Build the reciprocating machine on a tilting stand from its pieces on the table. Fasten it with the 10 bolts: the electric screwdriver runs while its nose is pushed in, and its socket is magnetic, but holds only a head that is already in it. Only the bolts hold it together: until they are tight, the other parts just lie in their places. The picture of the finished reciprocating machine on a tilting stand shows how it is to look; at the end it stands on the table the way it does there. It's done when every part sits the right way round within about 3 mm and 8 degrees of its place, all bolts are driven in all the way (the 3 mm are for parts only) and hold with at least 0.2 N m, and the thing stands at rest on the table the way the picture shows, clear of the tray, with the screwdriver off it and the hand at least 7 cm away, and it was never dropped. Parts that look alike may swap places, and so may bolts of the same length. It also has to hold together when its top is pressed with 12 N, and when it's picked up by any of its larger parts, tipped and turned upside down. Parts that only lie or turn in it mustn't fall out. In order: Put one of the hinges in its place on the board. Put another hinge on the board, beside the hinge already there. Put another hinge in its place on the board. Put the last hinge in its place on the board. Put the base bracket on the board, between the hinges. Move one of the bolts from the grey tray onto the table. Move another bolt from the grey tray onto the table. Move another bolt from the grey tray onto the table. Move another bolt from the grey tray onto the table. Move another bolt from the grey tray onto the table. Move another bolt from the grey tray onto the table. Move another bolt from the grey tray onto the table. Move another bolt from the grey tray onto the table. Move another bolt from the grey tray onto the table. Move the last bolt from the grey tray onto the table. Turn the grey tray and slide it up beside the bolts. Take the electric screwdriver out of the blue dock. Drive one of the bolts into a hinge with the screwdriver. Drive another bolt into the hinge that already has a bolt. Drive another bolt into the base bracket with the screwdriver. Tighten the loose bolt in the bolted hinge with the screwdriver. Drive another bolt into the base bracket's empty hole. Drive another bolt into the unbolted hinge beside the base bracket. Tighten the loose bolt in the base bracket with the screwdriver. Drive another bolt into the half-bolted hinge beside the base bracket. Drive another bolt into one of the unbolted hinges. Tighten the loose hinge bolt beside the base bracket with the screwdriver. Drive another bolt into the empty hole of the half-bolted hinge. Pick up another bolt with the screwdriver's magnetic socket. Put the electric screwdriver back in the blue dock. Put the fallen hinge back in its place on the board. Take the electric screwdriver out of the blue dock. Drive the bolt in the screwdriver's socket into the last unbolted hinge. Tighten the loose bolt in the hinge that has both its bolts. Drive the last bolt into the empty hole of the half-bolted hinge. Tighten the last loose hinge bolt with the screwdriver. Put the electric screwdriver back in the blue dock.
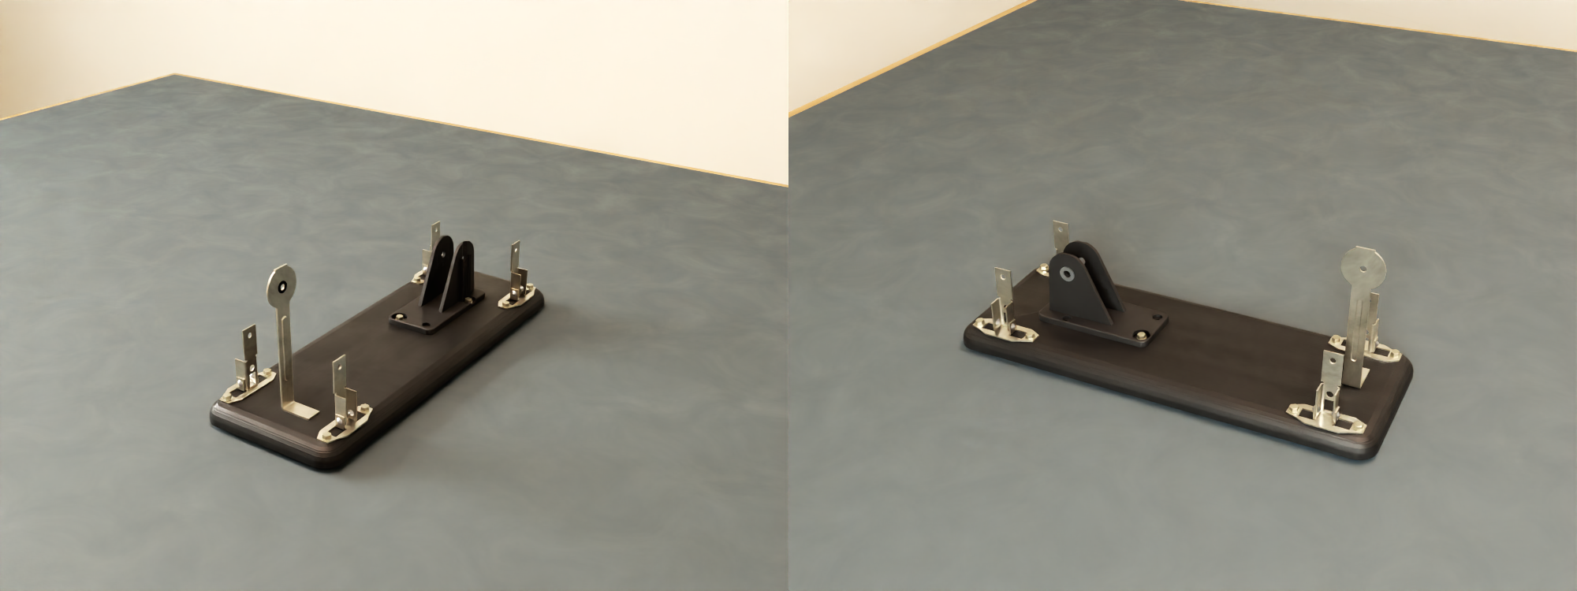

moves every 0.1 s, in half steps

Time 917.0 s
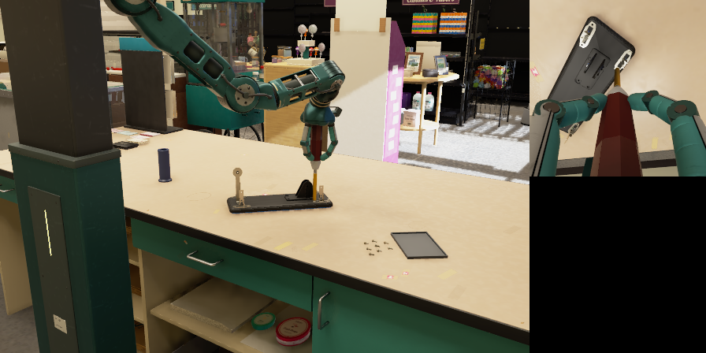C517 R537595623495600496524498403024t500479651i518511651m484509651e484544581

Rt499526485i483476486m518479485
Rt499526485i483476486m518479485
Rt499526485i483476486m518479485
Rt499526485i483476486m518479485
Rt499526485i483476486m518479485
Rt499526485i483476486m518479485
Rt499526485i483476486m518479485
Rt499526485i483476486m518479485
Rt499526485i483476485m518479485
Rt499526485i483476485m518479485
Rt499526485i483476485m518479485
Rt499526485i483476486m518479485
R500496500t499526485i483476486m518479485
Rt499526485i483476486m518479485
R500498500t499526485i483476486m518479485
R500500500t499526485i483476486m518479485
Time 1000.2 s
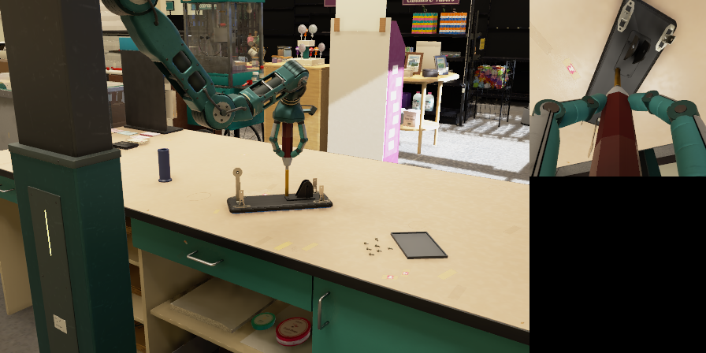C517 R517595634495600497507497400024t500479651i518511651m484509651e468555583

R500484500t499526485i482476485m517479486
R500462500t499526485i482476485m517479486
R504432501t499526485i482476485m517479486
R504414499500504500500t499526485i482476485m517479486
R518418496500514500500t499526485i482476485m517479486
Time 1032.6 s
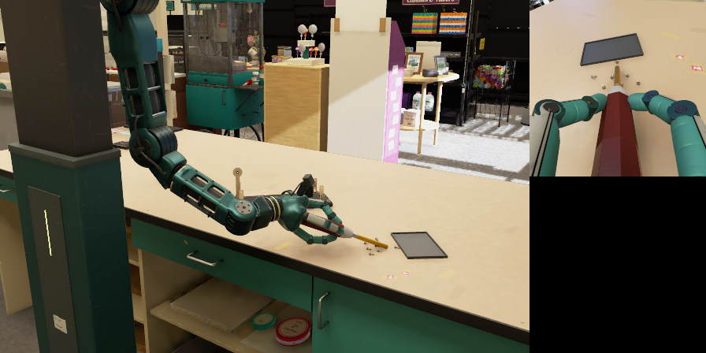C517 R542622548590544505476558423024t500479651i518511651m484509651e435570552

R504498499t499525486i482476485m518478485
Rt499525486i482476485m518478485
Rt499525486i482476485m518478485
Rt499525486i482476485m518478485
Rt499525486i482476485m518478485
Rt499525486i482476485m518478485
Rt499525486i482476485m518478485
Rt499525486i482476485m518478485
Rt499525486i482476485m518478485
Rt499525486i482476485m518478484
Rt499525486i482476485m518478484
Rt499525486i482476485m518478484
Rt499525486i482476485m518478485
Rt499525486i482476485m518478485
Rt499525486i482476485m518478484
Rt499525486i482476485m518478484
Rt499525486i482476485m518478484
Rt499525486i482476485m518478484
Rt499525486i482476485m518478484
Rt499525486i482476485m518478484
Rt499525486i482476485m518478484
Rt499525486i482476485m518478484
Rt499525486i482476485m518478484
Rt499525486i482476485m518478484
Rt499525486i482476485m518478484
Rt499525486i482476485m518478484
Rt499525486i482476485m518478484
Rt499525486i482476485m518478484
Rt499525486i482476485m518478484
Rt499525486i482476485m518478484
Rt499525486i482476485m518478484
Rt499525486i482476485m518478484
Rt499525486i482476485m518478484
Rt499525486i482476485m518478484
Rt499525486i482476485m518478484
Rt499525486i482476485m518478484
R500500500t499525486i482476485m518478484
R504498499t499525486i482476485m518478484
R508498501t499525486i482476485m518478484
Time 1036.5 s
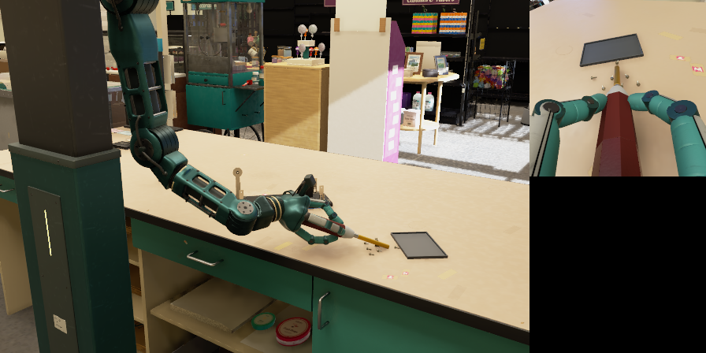C517 R543622548590544505476558423024t500479651i518511651m484509651e436570551

R511498500t499525486i482476485m518478484
R513500500t499525486i482476485m518478484
R511500500t499525486i482476485m518478484
R508498501t499525486i482476485m518478484
R506498500t499525486i482476485m519478484
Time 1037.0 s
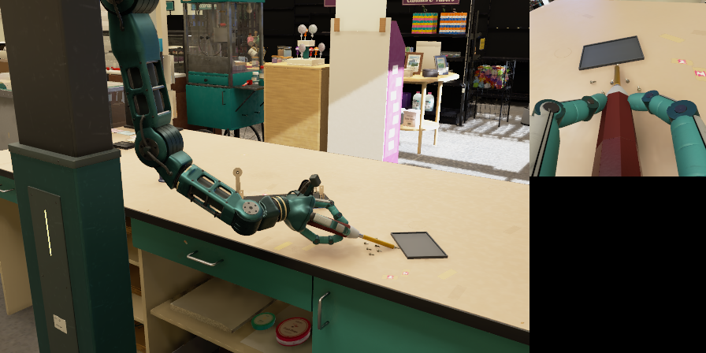C517 R546622548590544505476558423024t500479651i518511651m484509651e439569551

R506498500t499525486i482476485m519478484
R506498500t499525486i482476485m518478484
R506498502t499525486i482476485m518478484
R504500501t499525486i482476485m519478484
Rt499525486i482476485m519478484
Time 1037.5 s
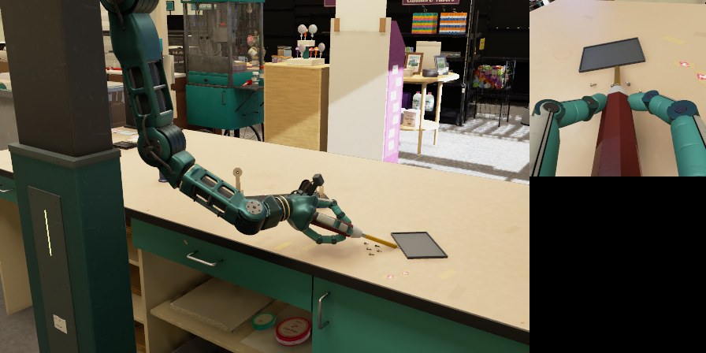C517 R548622548590544505476558423024t500479651i518511651m484509651e440569550

R498498499t499525486i482476485m519478484
R496496499t499525486i482476485m519478484
R490494499t499525486i482476485m519478484
R485492499t499525486i482476485m519478484
R483494500t499525486i482476485m518478484
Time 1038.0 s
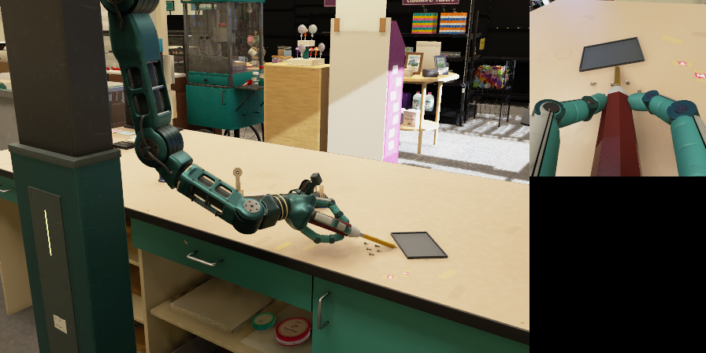C517 R546621548590544505476558423024t500479651i518511651m484509651e438569551

R483496500t499525486i482476485m519478484
R485498501t499525486i482476485m519478484
R489496500t499525486i482476485m519478484
Rt499525486i482476485m519478484
R498500499t499525486i482476485m519478484
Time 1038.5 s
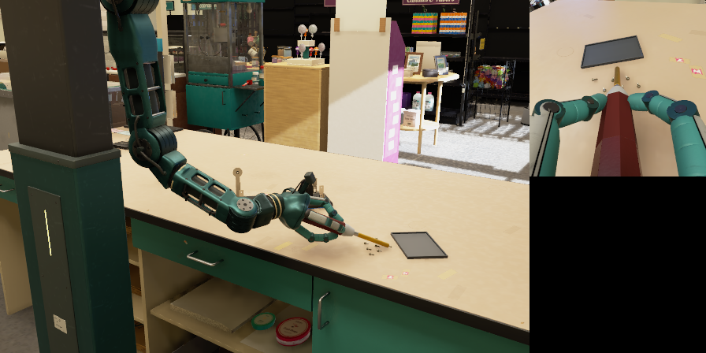C517 R543620548590544505476558423024t500479651i518511651m484509651e435570552

Rt499525486i482476485m519478484
Rt499525486i482476485m519478484
Rt499525486i482476485m519478484
Rt499525486i482476485m519478484
Rt499525486i482476485m519478484
Rt499525486i482476485m519478484
Rt499525486i482476485m519478484
Rt499525486i482476485m519478484
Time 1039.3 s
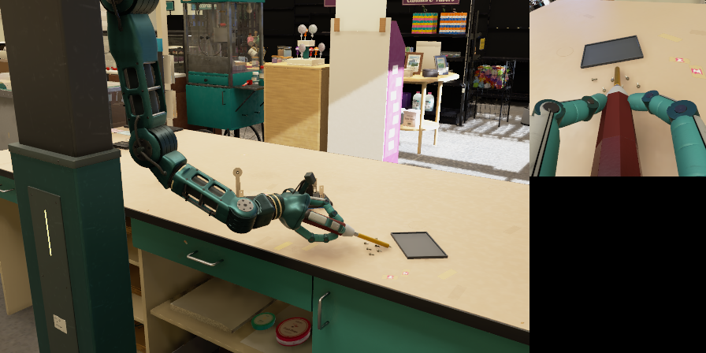C517 R543620548590544505476558423024t500479651i518511651m484509651e435570552

Rt499525486i482476485m519478484
Rt499525486i482476485m519478484
Rt499525486i482476485m519478484
Rt499525486i482476485m519478484
Rt499525486i482476485m519478484
Rt499525486i482476485m519478484
Rt499525486i482476485m519478484
Rt499525486i482476485m519478484
Rt499525486i482476485m519478484
Rt499525486i482476485m519478484
Rt499525486i482476485m519478484
Rt499525486i482476485m519478484
Rt499525486i482476485m519478484
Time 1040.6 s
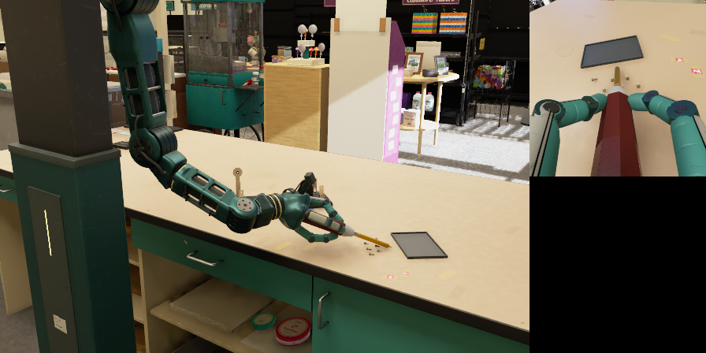C517 R543620548590544505476558423024t500479651i518511651m484509651e435570552

Rt499525486i482476485m519478484
Rt499525486i482476485m519478484
Rt499525486i482476485m519478484
Rt499525486i482476485m519478484
Rt499525486i482476485m519478484
Rt499525486i482476485m519478484
Rt499525486i482476485m519478484
Rt499525486i482476485m519478484
Rt499525486i482476485m519478484
Rt499525486i482476485m519478484
Rt499525486i482476485m519478484
Rt499525486i482476485m519478484
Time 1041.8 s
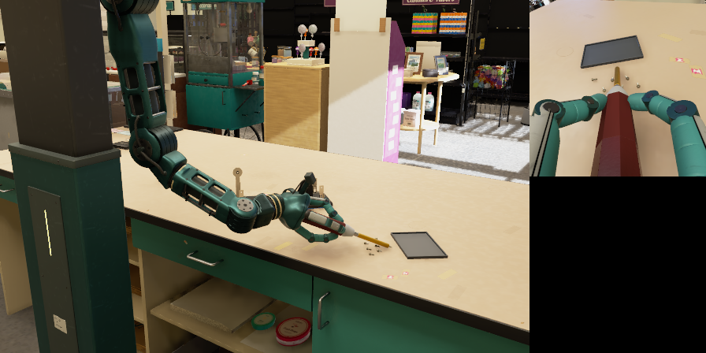C517 R543620548590544505476558423024t500479651i518511651m484509651e435570552

R499494502t499525486i482476485m519478484
R497482508501496503500t499525486i482476485m519478484
R497472516502488507500t499525486i482476485m519478484
R496468528504480512500t499525486i482476485m519478484
R497470537505472515500t499525486i482476485m519478484
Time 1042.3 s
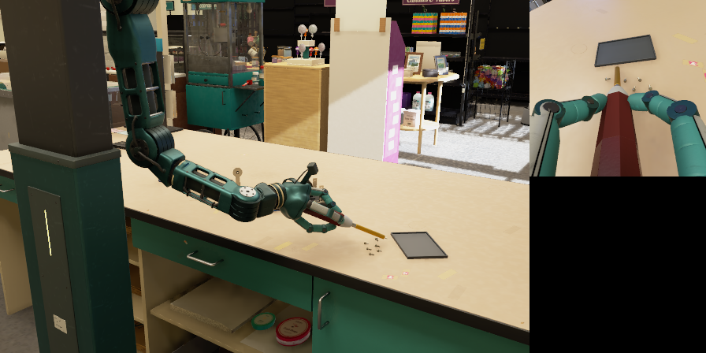C517 R542615553585550515480559421024t500479651i518511651m484509651e433570553

R495472543505468517500t499525486i482476485m519478484
R495472545503468520500t499525486i482476485m519478484
R494472547502470524500t499525486i482476485m519478484
R493472549500472525500t499525486i482476485m519478484
R495470551498474525500t499525486i482476485m519478484
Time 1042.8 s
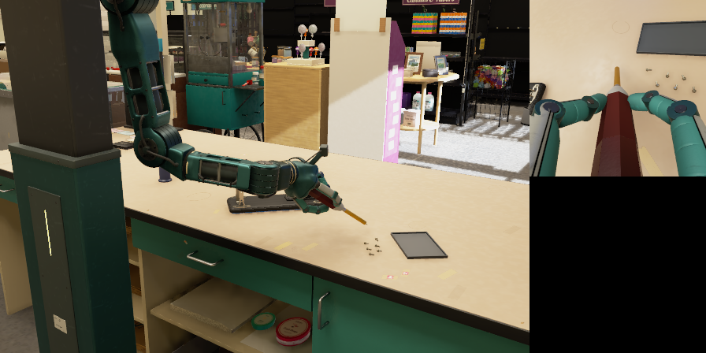C517 R540609566566565538491557418024t500479651i518511651m484509651e438569551

R495468551497476527500t499525486i482476485m519478484
R497468552494478528500t499525486i482476485m519478484
R495468556491480531500t499525487i482476485m519478484
R494466557489482532500t499525487i482476485m519478484
R494464559487486531500t499525486i482476485m519478484
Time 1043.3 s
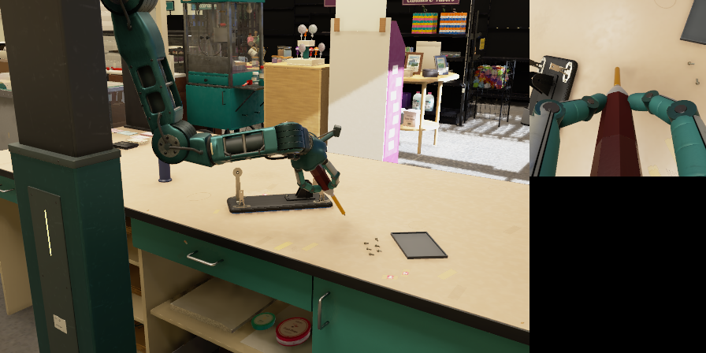C517 R538601581538583541492547412024t500479651i518511651m484509651e448567551

R494464564485490531500t499525486i482476485m519478484
R493462568481494529500t499525486i482476485m519478484
R492460569479498529500t499525486i482476485m519478484
R492462569479504529500t499525486i482476485m519478484
R492462569479510529500t499525486i482476485m519478484
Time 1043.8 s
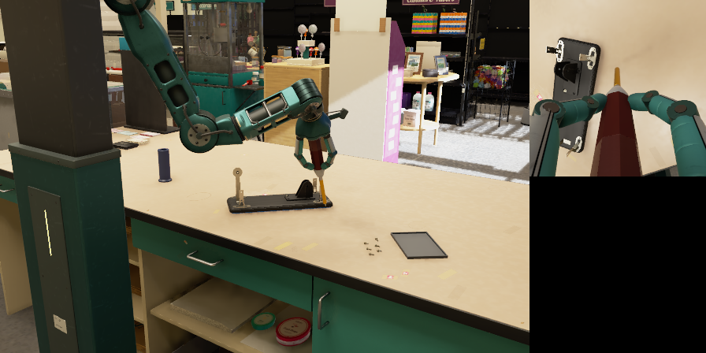C517 R535592599512596525483527405024t500479651i518511651m484509651e461563558

R492460571478514526500t499525486i482476485m519478484
R489460573477520522500t499525486i482476485m519478484
R489462573481524519500t499525486i482476485m518478484
R490462571485528514500t499525486i482476485m518478484
R491468567486530510500t499525486i482476485m518478484
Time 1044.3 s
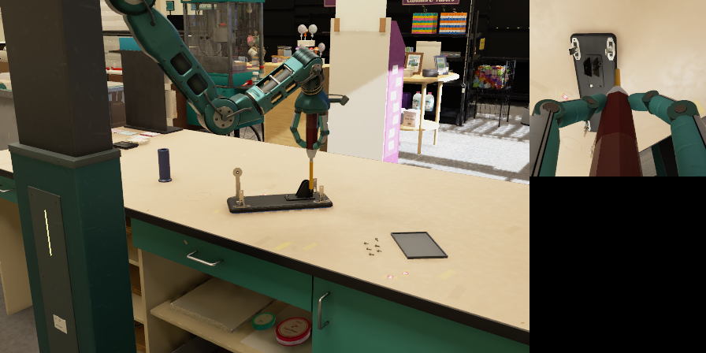C517 R532583617497600506460504408024t500479651i518511651m484509651e471555573

R491488561488530509500t499525487i482476486m518478485
R492510548491526507500t499525487i482476486m518478485
R495530526495514502500t499525487i482476486m518478485
R499538508t499526486i482476485m518478485
R498526499t499526486i482476485m518478485
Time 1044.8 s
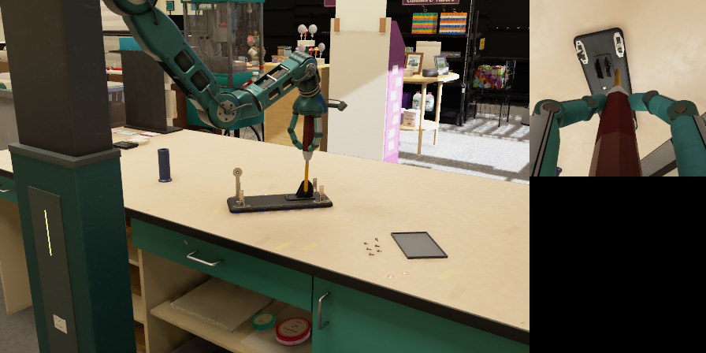C517 R531589625493600500447497415024t500478651i518511651m484509651e471553580

Rt499526486i482476485m518478485
Rt499526486i482476485m518478485
Rt499526486i482476485m518478485
Rt499526486i482476485m518478485
Rt499526486i482476485m518478485
Rt499526486i482476485m518478485
Rt499526486i482476485m518478485
Rt499526486i482476485m518478485
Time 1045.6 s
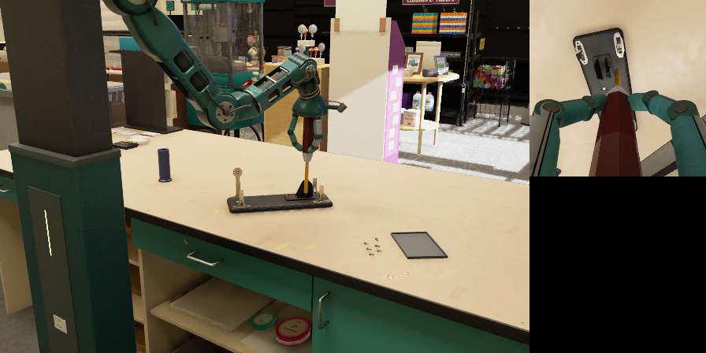C517 R531589625494600501447497415024t500479651i518511651m484509651e471554580

Rt499526486i482476485m518478485
Rt499526486i482476485m518478485
Rt499526486i482476485m518478485
Rt499526486i482476485m518478485
Rt499526486i482476485m518478485
Rt499526486i482476485m518478485
R500498500499502502500t499526486i482476485m518478485
Rt499526486i482476485m518478485
R500498500500500500500t499526486i482476485m518478485
Rt499526486i482476485m518478485
Rt499526486i482476485m518478485
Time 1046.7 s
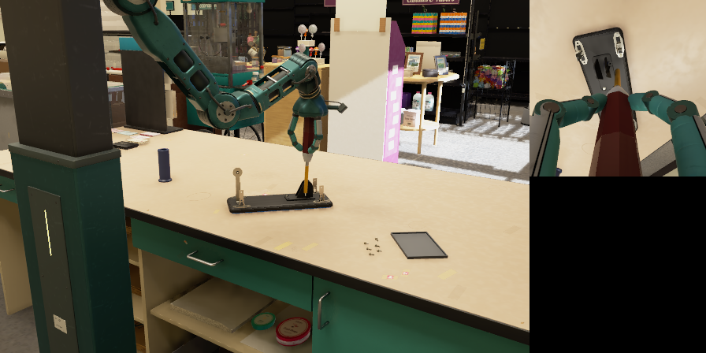C517 R531589625493600500447497415024t500479651i518511651m484509651e471554580

Rt499526486i482476485m518479485
Rt499526486i482476485m518479485
Rt499526486i482476485m518479486
Rt499526486i482476485m518479486
Rt499526486i482476485m518479486
Rt499526486i482476485m518478485
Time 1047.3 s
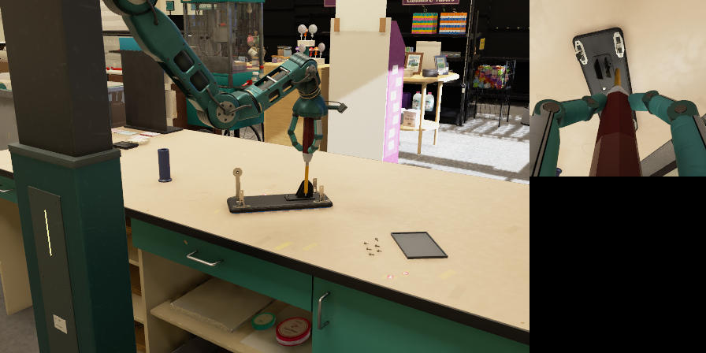C517 R531589625493600500447497415024t500479651i518511651m484509651e471554580

Rt499526486i482476485m518478485
Rt499526486i482476485m518478485
Rt499526486i482476485m518479486
Rt499526486i482476485m518479486
Rt499526486i482476485m518479486
Rt499526486i482476485m518478486
Rt499526486i482476485m518478486
Rt499526486i482476485m518478486
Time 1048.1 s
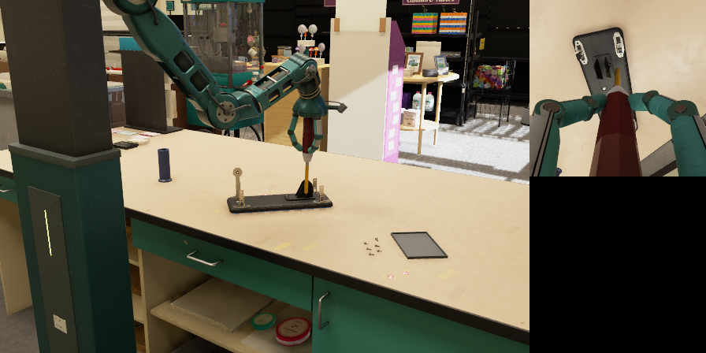C517 R531589625493600500447497415024t500479651i518511651m484509651e471554580

Rt499526486i482476485m518478485
Rt499526486i482476485m518478485
Rt499526486i482476485m518478485
Rt499526486i482476485m518478485
Rt499526486i482476485m518478485
Rt499526486i482476485m518478485
Rt499526486i482476485m518478485
Rt499526486i482476485m518478485
Rt499526486i482476485m518478485
Rt499526486i482476485m518478485
Rt499526486i482476485m518478485
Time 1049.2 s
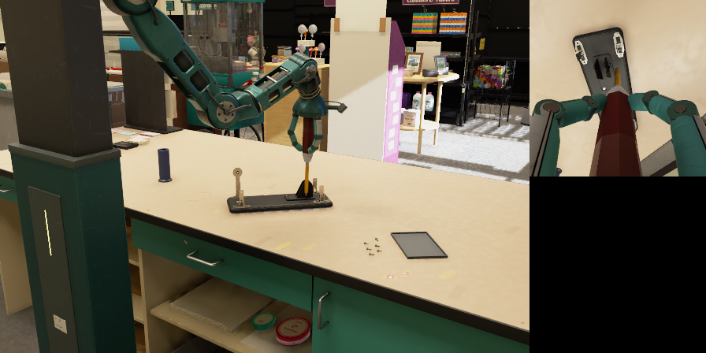C517 R531589625493600500447497415024t500479651i518511651m484509651e471554580

Rt499526486i482476485m518478485
Rt499526486i482476485m518478485
Rt499526486i482476485m518478485
Rt499526486i482476485m518478485
Rt499526486i482476485m518478485
Rt499526486i482476485m518478485
Rt499526486i482476485m518478485
Rt499526486i482476485m518478485
Rt499526486i482476485m518478485
Rt499526486i482476485m518478485
Rt499526486i482476485m518478485
Rt499526486i482476485m518478485
Rt499526486i482476485m518478485
Rt499526486i482476485m518478485
Rt499526486i482476485m518478485
Rt499526486i482476485m518478485
Rt499526486i482476485m518478485
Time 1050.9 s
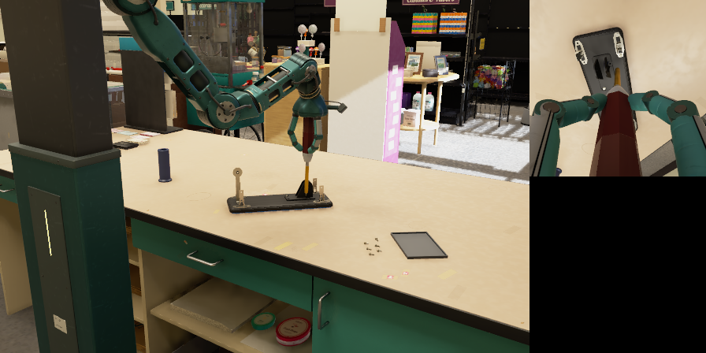C517 R531589625493600500447497415024t500479651i518511651m484509651e471554580

Rt499526486i482476485m518478485
Rt499526486i482476485m518478485
R499498502t499526486i482476485m518478485
R504502514501500498500t499526486i482476485m518478485
R507508524501500496500t499526486i482476485m518478485
R504512518501500496500t499526486i482476485m518478485
R501512509t499526486i482476485m518478485
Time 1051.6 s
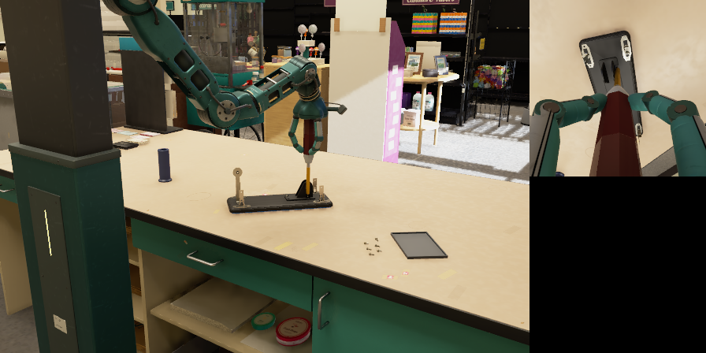C517 R532591629495600501447498415024t500479651i518511651m484509651e471553581

R499506502t499526486i482476485m518478485
Rt499526486i482476485m518478485
Rt499526486i482476485m518478485
Rt499526486i482476485m518478485
Rt499526486i482476485m518478485
Rt499526486i482476485m518478485
Rt499526486i482476485m518478485
Rt499526486i482476485m518478485
Rt499526486i482476485m518478485
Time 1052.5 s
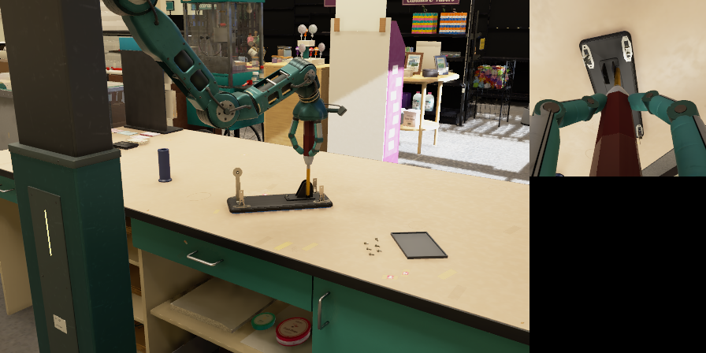C517 R532592629495600501447498415024t500479651i518511651m484509651e471553581

Rt499526486i482476485m518478485
Rt499526486i482476485m517478486
Rt499526486i482476485m517478486
Rt499526485i482476484m518478485
Rt499526486i482476485m518478485
Rt499526486i482476485m518478485
Rt499526486i482476485m518478485
Rt499526486i482476485m517478485
Rt499526486i482476485m517478485
Rt499526486i482476485m517478485
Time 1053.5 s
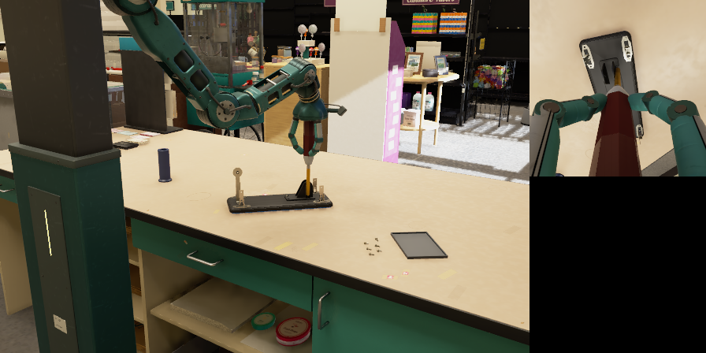C517 R532592629495600501447498415024t500479651i518511651m484509651e471553581

Rt499526486i482476485m517479486
Rt499526486i482476485m517479486
Rt499526486i482476485m517479486
R498500499t499526486i482476485m517479486
Rt499526486i482476485m517479486
R498500499t499526486i482476485m517479486
R500500500t499526486i482476485m517479486
R500502500t499526486i482476485m517479486
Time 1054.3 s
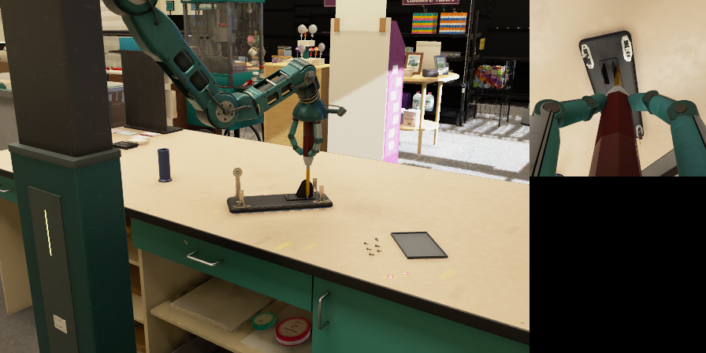C517 R532593629495600501447498415024t500479651i518511651m484509651e470554581

R500502500t499526486i482476485m517479486
R498504499t499526486i482476485m517479485
R498508499t499526486i482476485m517479485
Rt499526486i482476485m517479486
Rt499526486i482476485m517479486
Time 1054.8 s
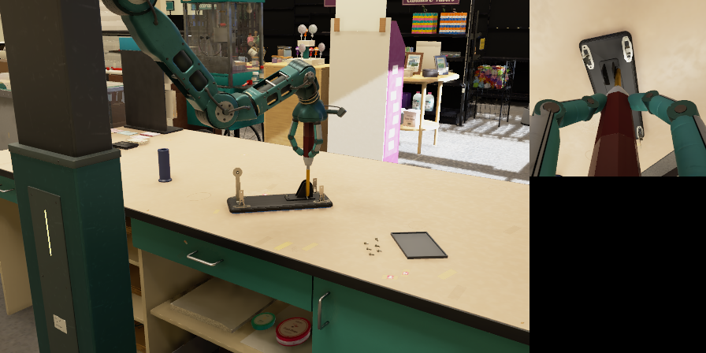C517 R532593629496600501447499415024t500479651i518511651m484509651e470554581

Rt499526486i482476485m517479486
Rt499526486i482476485m517479486
Rt499526486i482476485m517479486
Rt499526486i482476485m517479486
Rt499526486i482476485m517479486
Rt499526486i482476485m517479486
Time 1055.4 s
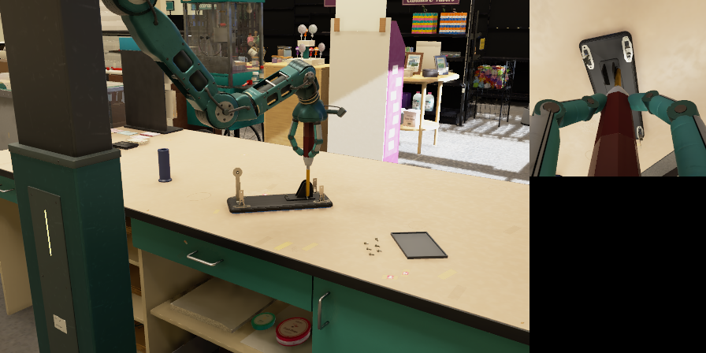C517 R532593629496600501447499415024t500479651i518511651m484509651e470554581

Rt499526486i482476485m517479486
Rt499526486i482476485m517479486
Rt499526486i482476485m517479486
Rt499526486i482476485m517479486
Rt499526486i482476485m517479486
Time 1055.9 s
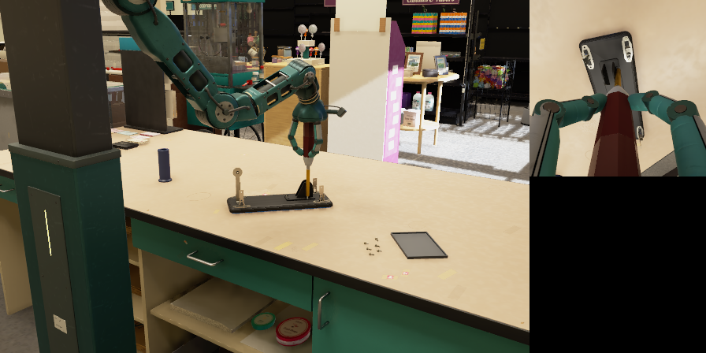C517 R532593629496600501447499415024t500479651i518511651m484509651e470554581

Rt499526486i482476485m517479486
Rt499526486i482476485m517479486
Rt499526486i482476485m517479486
Rt499526486i482476485m517479486
Rt499526486i482476485m517479486
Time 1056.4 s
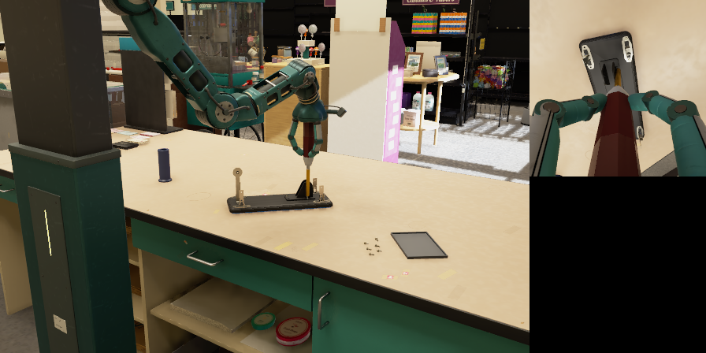C517 R532593629496600502447499415024t500479651i518511651m484509651e470554581

R500504500t499526486i482476485m517479486
R500500500i482476485m517479486
R498496499i482476485m517479486
R498496499i482476485m517479486
R500494500i482476485m517479486
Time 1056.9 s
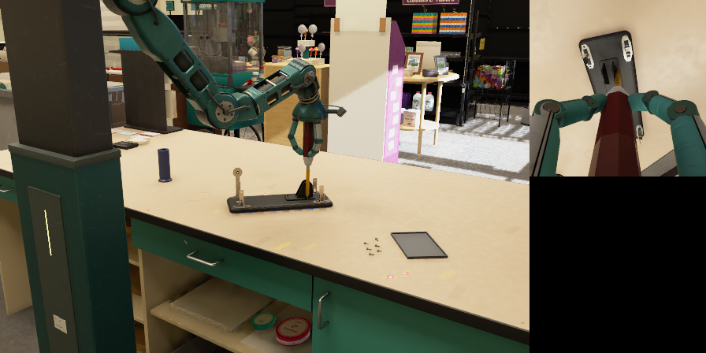C517 R532593629495600501447498415024t500478651i518511651m484509651e470554581

Rt499526485i482476485m517479486
Rt499526485i482476485m517479486
R500498500t499526485i482476485m517479486
R500500500i482476485m517479486
R500502500i482476485m517479486
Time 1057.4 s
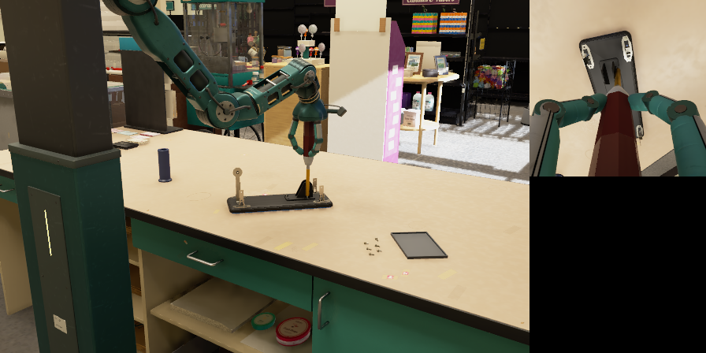C517 R532593629495600501447498415024t500479651i518511651m484509651e470554581

R500504500i482476485m517479486
R500504500i482476485m517479486
R500506500i482476485m517479486
Ri482476485m517479486
Ri482476485m517479486
Ri482476485m517479486
